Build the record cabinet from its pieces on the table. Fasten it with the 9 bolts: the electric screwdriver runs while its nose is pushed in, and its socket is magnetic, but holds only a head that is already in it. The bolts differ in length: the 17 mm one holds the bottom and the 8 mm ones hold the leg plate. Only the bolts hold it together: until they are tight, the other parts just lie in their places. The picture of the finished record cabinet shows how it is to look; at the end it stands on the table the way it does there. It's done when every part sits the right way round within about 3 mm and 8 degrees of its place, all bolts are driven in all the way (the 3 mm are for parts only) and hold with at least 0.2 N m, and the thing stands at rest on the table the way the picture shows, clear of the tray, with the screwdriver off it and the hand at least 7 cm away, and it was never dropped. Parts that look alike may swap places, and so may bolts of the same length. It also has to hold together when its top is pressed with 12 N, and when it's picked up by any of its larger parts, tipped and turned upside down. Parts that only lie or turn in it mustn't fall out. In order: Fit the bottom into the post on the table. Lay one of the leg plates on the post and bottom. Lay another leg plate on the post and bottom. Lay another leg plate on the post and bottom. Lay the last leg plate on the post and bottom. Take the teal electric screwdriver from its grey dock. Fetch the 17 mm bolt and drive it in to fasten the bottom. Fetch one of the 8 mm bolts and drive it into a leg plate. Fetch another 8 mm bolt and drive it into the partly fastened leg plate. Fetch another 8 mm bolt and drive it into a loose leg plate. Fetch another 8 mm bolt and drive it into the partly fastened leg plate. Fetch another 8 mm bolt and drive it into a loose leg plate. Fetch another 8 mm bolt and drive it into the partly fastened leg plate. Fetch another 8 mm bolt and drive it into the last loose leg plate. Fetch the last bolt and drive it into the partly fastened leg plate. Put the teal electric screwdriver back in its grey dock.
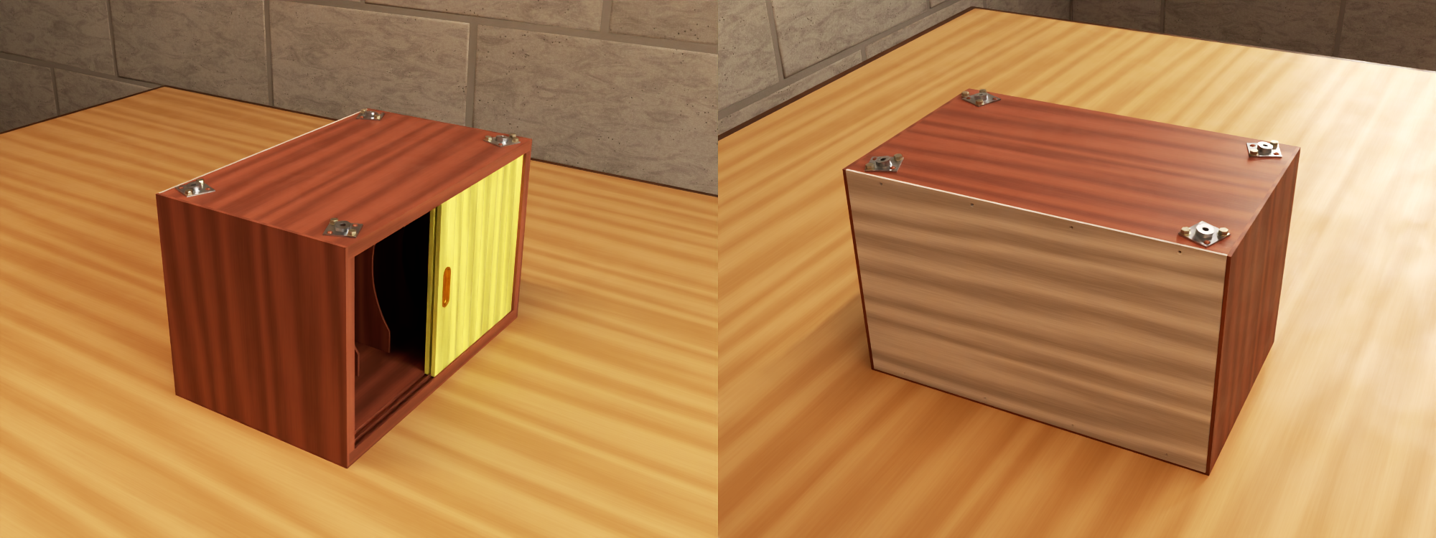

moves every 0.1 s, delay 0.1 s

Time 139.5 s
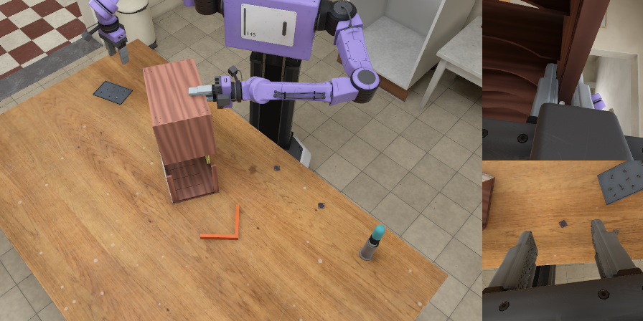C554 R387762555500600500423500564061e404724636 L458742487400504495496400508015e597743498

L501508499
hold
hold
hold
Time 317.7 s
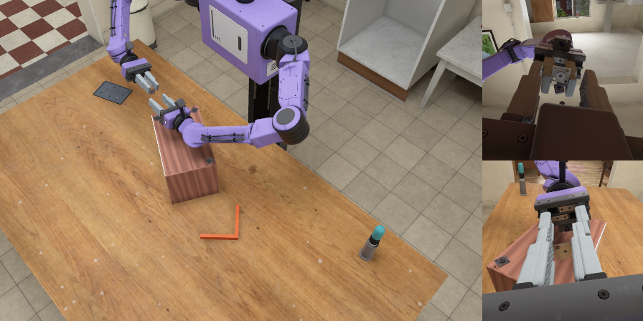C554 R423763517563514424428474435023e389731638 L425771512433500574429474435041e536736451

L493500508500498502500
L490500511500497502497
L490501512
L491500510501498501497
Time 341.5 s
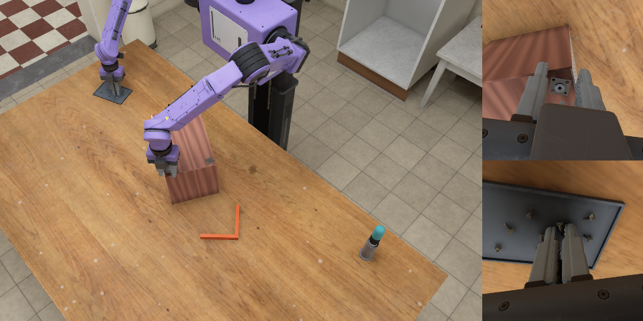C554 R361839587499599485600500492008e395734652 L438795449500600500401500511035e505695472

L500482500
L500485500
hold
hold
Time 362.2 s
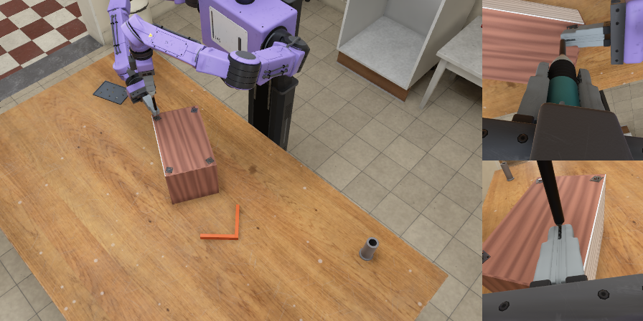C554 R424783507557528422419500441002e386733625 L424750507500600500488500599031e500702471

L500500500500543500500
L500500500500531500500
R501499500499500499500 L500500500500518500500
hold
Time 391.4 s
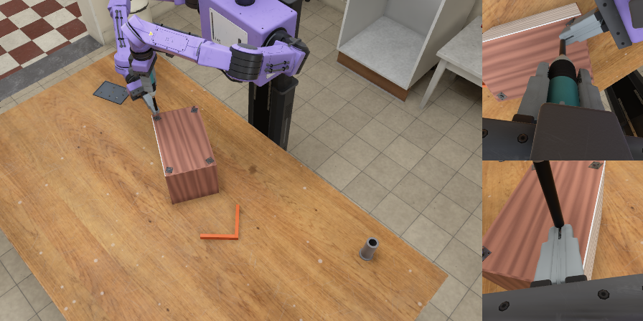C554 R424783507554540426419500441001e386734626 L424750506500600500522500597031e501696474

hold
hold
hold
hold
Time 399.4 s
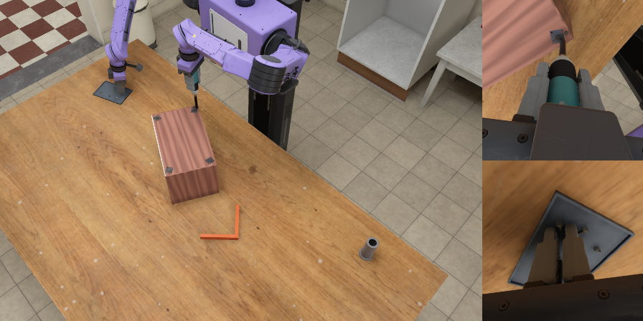C554 R365839590487599496526499404009e397733654 L458765523500600500543500590031e517699464

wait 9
R500500500500500500491
hold
hold
hold
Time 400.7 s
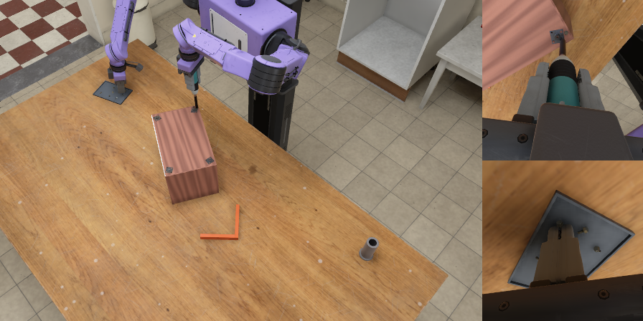C554 R365839590487599496526499404002e397733654 L458765523500600500543500590031e517699464

hold
R500499500 L500500500
R500496500 L500502500
R503490497498502498500 L500505500
R506482492495506496500 L501506500
R512474482490512491500 L501507500
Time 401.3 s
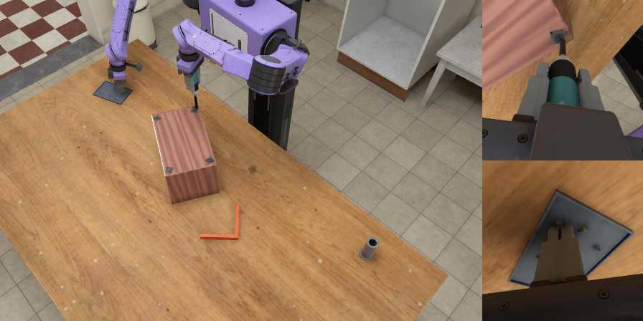C554 R365838590487599495526499403002e397733655 L457766523500600500543500590031e516699464

R518468472485517486500
R525464462482521481500 L500506500
R530462456481522479500
R534461452482522478500
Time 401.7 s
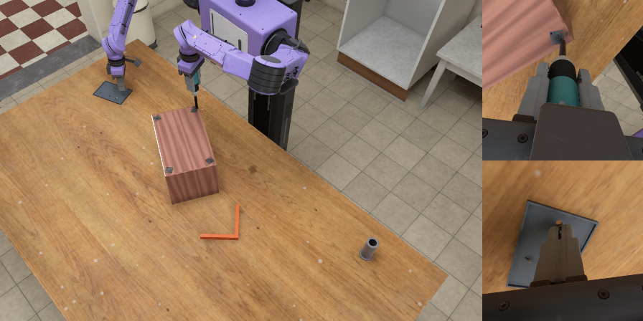C554 R371829583498598483509483402002e400734660 L458767523500600500543501590031e516699464

R535462450484521478500
R536463449486519478500
R536463448487517478500
R536464447488516478500
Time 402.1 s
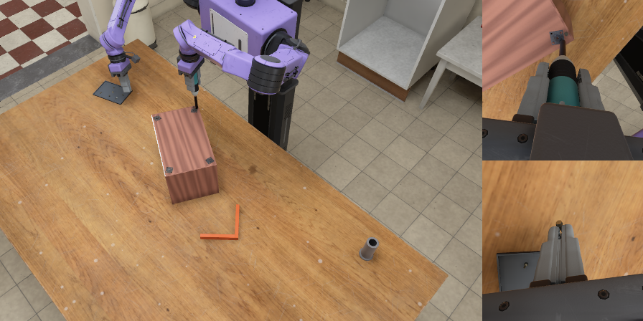C554 R383815565516591462476466409002e400733658 L458767523500600499543501590031e516699464

R536465447489515478500e488490482 L500505500
R536466447490514478500
R537466447491514477500
R536466447492513476500e485491474
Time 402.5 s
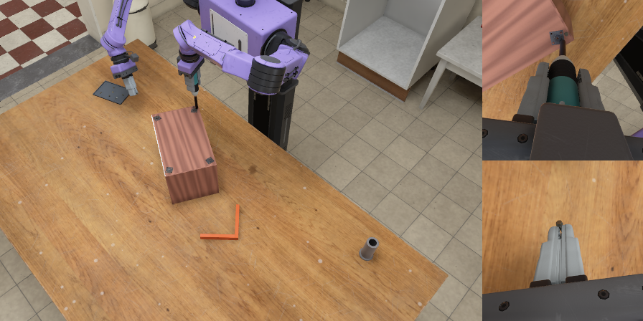C554 R395804548530580448453465419002e395729652 L458767523500600499543501590031e516700465

R536467447492513475500
R537469446492512473500
R537470446493512472500
R537471446493511470500
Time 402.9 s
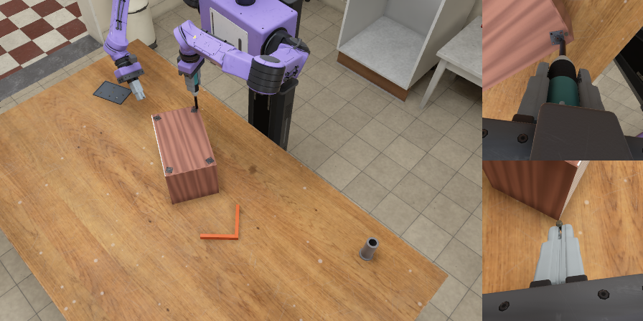C554 R406794533540567438436473428002e392727645 L458767523500600500543501590031e516699464

R536473447494511470500 L500505499
R533478451495509474500e490516468
R528483457496507480500 Le499506497
R522489468497504487500e494513476
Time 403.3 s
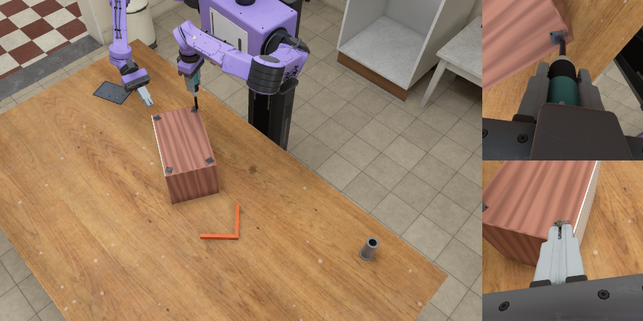C554 R418785516551548429422492438002e387728633 L458767523500600500543500590031e516699464

R515493478
R508499488
R504500494 L500504500
hold
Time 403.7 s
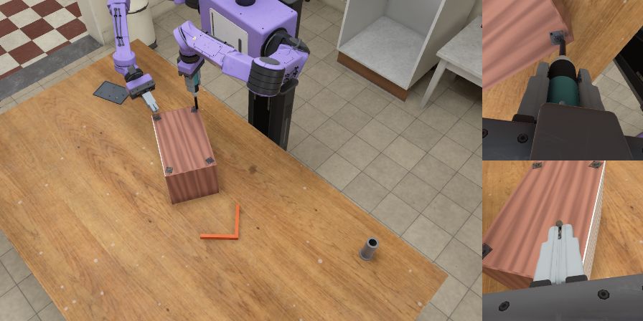C554 R424782508554540426419500441002e386731626 L458768523500600500543500590031e516700464

hold
hold
hold
hold
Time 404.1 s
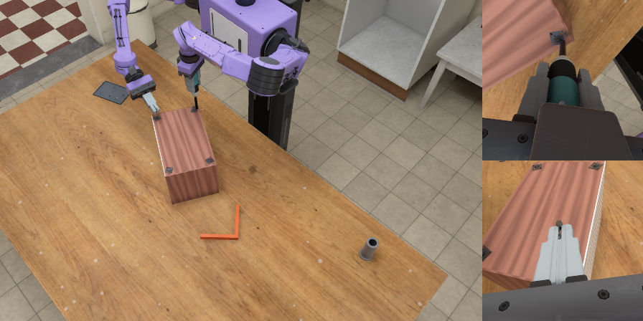C554 R424782507554540426419499441002e386731626 L458768523500600500543500590031e516700464

hold
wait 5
L500503500
L500502500
L500499500
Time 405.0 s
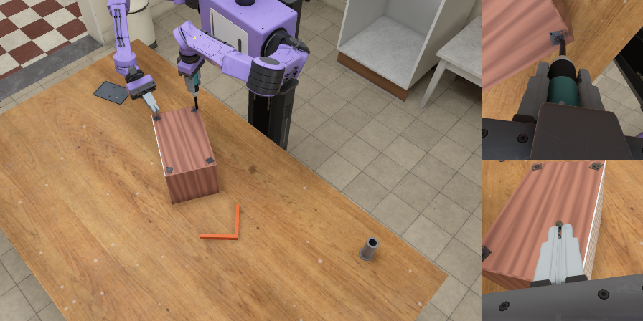C554 R424782507554540426419499441002e386731626 L458768523500600500543500590031e516700464

L500495500
L500491500
L500487500
L499479499500496500500
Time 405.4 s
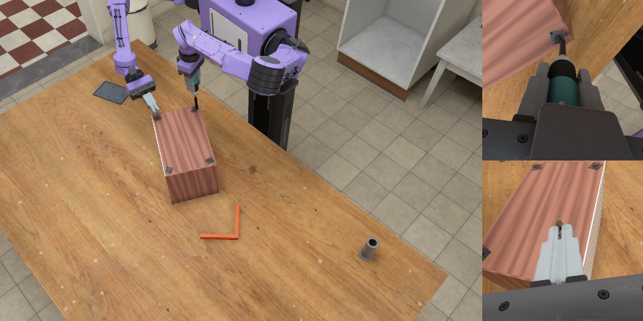C554 R424782507554540426419500441002e386731626 L457765523500600500543500590031e516699464

L495473496500489500500
L488468490500478500500e507481509
L478465483500465500500
L468465476500454500500e501476517
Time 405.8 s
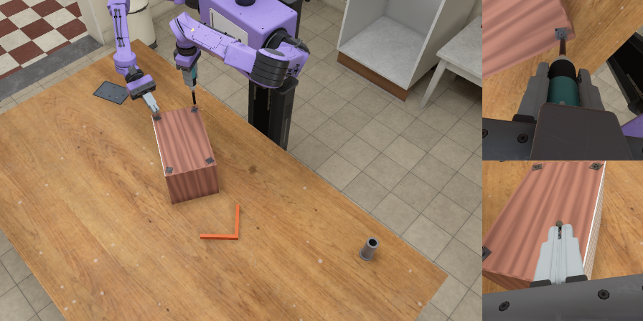C554 R424782507554540426419499441002e386731626 L454756521500600500524500597031e519693467

L459467471499448500500
L453471468499446500500e488480523
L450478468499445501500
L451486470499447501500
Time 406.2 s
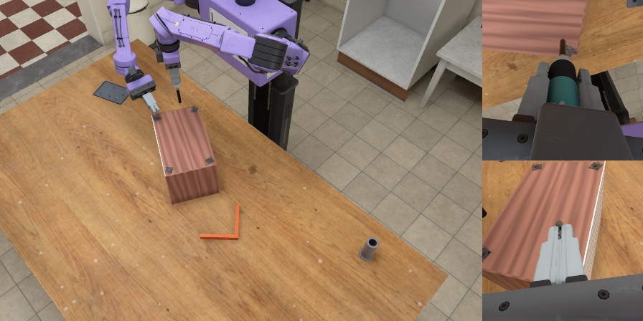C554 R424782507554540426419500441002e386731626 L440746511501600500465500594031e515686474

L456494476499451501500e477492523
L465499483499460501500
L476503491500473501500
L486504496500484501500
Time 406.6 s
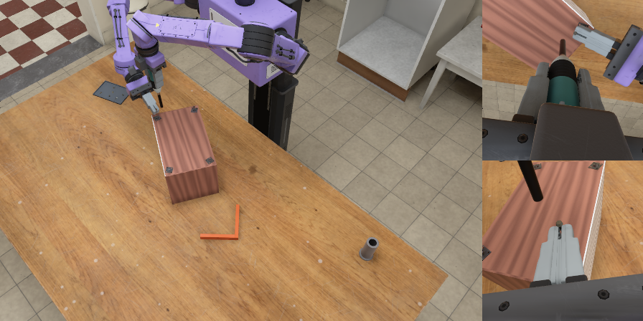C554 R424782507554540426419500441002e386731626 L428745504501600500427501569031e509683480

hold
hold
hold
hold
hold
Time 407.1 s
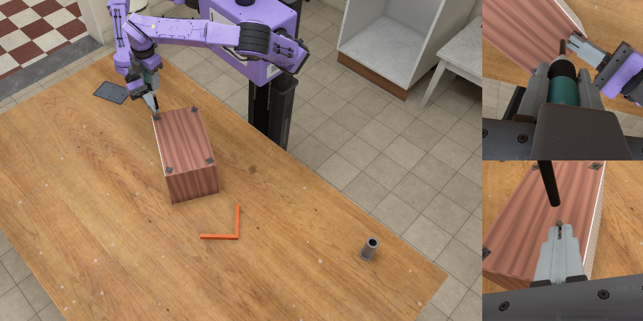C554 R424782507554540426419500441002e386731626 L426746504500600500421500561031e507683482

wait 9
L500500502
L498502504
L496504506
L495506508
L495507507
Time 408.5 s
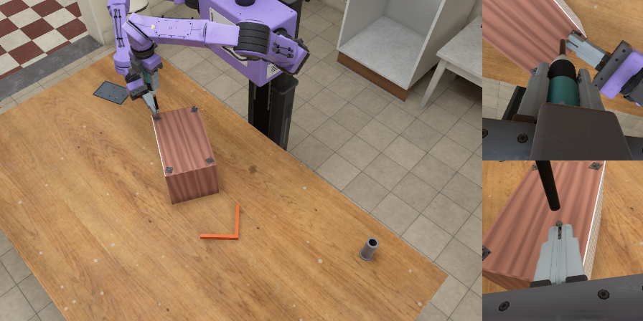C554 R424782507554540426419500441002e386731626 L425747504500600500421500561031e506684483

L497506505
L498504502
hold
hold
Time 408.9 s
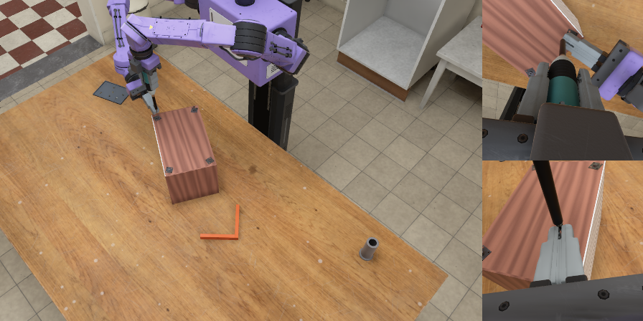C554 R424782507554540426419500441002e386731626 L424749506500600500421500561031e504684484

hold
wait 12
L500500500500502500500
L500500500500514500500
L500500500500527500500
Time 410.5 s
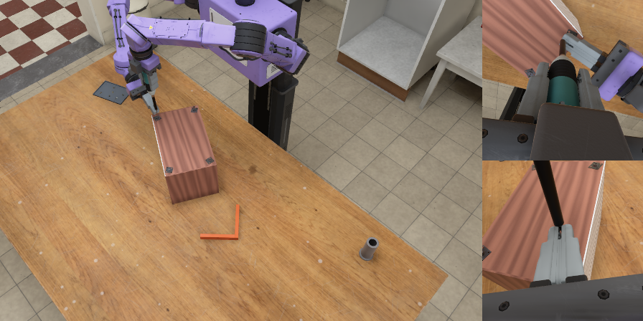C554 R424782507554540426419500441002e386731626 L424749506500600500422500562031e504685483

L500500500500538500500
L500500500500543500500
L501500501500544501500
L501500501500544501500
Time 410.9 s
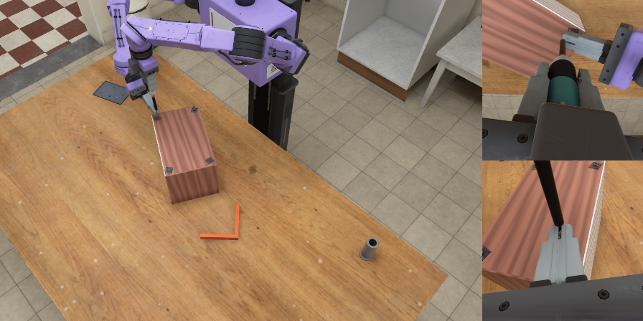C554 R424782507554540426419500441001e386731626 L424750506500600500448500585031e503687481

L500500501500544500500
L501500501500544500500
L500500500500544500500
L500500499501542500500
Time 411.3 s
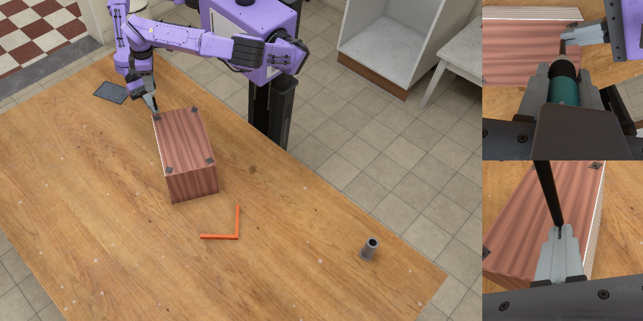C554 R424782507554541426419500441002e386731626 L424750507500600499496501600031e503691478

L500500500500530500500
hold
hold
hold
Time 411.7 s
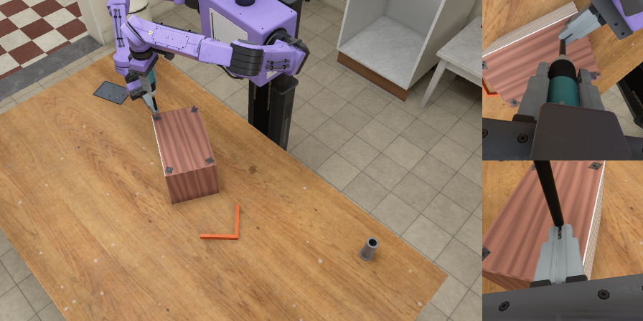C554 R424782507554540426419499441002e386731626 L424750506500600500533500594031e502694475

hold
hold
hold
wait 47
R500500500500500500514
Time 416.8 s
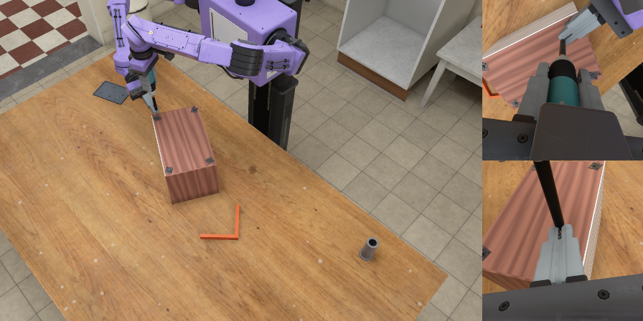C554 R424782507554540426419500441002e386731626 L424750507500600500534500594031e502694475

R500500500500500500508
hold
R500499501 L501498500
R499498503 L501496500
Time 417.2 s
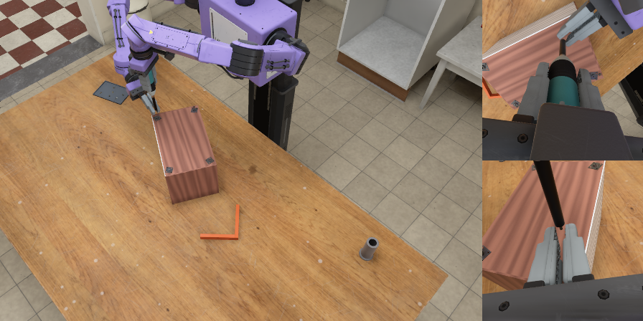C554 R424782507554540426419500441009e386731626 L424750507500600499534501594031e502694475

R495497509 L502493501
R489497516 L505488503
R482499526499499501500 L514487507
R475504536499499502500 L525489512500501500500
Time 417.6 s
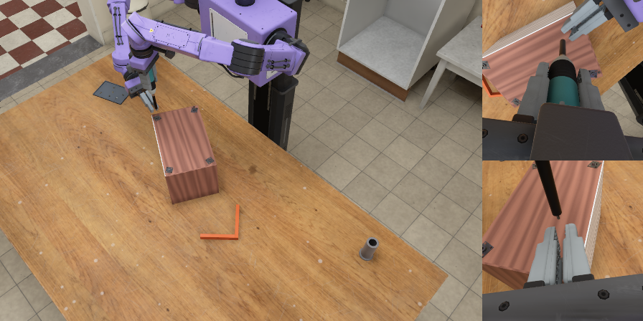C554 R422782510554540426419500441009e386731628 L425748507500600499534501594031e503693476

R469511544499498503500 L536499517e524493490
R466519550500498504500 L545511522
R463526553504498507500 L549522523
R462531555510498511500 L549529522
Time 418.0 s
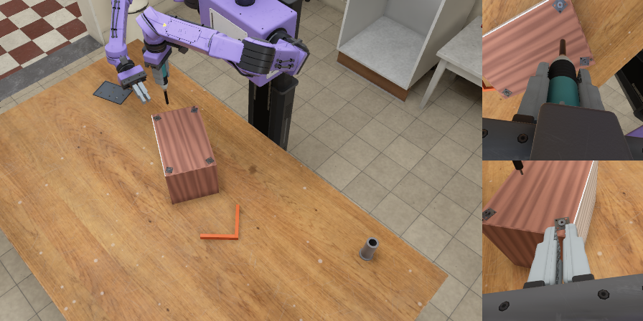C554 R410786526553542427420495440009e391733644 L438749513499600499534501594031e512690472

R460534556517498516500 L543530518501501499500e518505486
R459537556523499519500e514498524 L535529514
R459539556527499522500 L524524510
R458540555528499523500 L515518506
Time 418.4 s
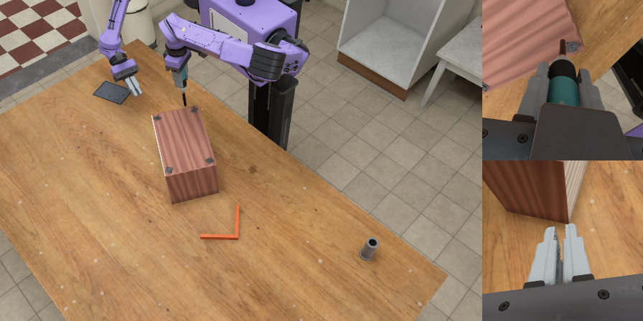C554 R399796542546562436422493438009e395732651 L449758518499600500535500594031e516692469

R458539556529499524500 L508510504
R457540558530498524500
R458540558531498524500
R458541558532498525500
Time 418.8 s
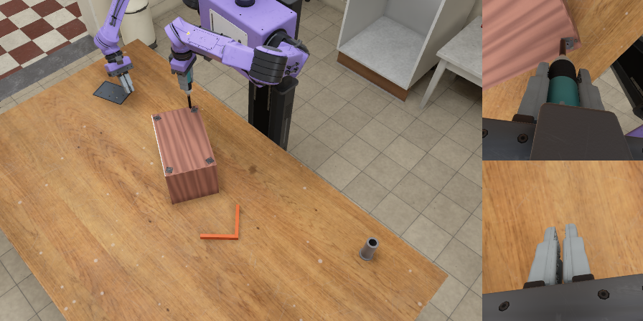C554 R385809560527588461425494434009e398732656 L452762520500600500535500594031e517693468

R459540556532498525500e494498491
R461540554532498524500
R466538548527498521500
R472536539521499516500e490501483
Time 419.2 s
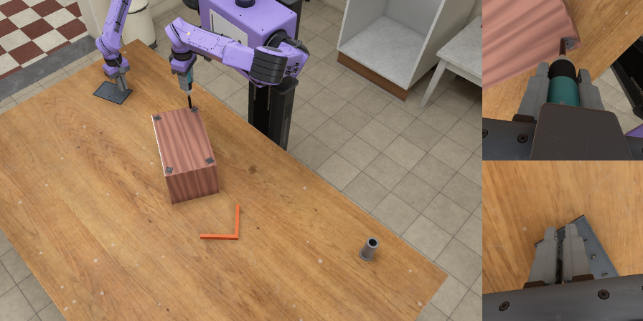C554 R373823578503600494428498431009e396732654 L452762520500600500535500594031e517694468

R479530528513499511500 Le498497499
R486523518e495504491
R492514510503499503500 Le498495499
Re500506500
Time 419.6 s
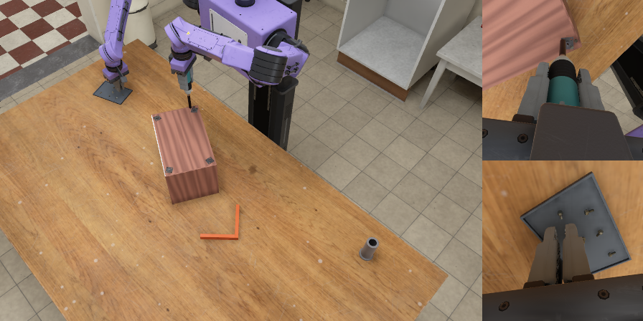C554 R366833588491599509429500430009e393731648 L452762520500600500535500594031e517694468

Le499496500
Re501505502
hold
hold
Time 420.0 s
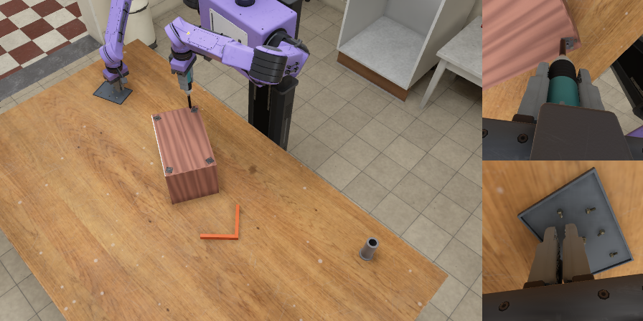C554 R365833588490599509429500430009e393731648 L452762520500600500535500594031e517693468

hold
hold
hold
hold
hold
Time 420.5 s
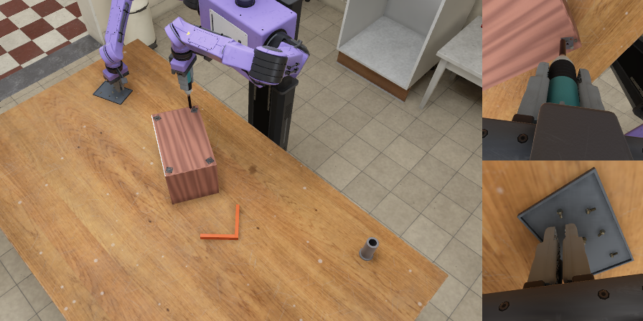C554 R365833588490599509429500430009e393732649 L452762520500600500535500594031e517694468

hold
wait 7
R500502500 L501501500
R500505500500501500500 L501503499
R500509500 L502505499
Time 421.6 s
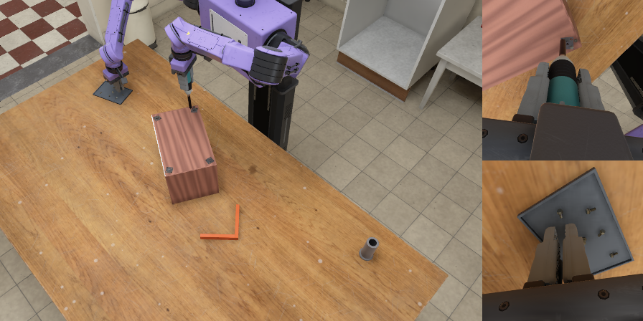C554 R365834588490599509429500430009e393732648 L452762520500600500535500594031e517694468

R501512500500502500500 L502506499
R501513500 L502506499
R500511500 L501506500
R500508500
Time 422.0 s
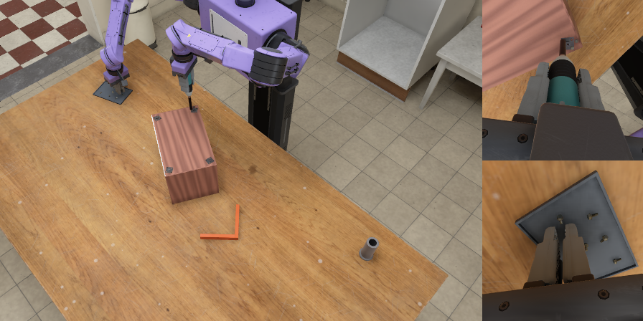C554 R366837588491599510428500431009e392733646 L453764519500600500535500594031e517695467

R500505500 L500503500
R500503500
hold
hold
